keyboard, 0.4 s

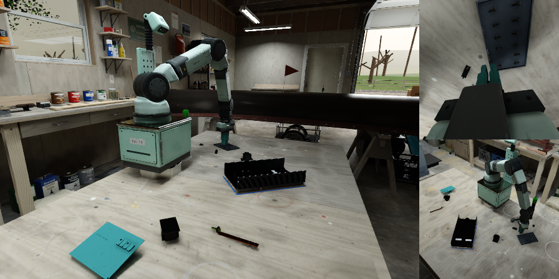R 94 371 1312, 0 100 0, 84 0 54, 8. Camera 418, 0 26 97, 100 -1 0

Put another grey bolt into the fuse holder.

> f5
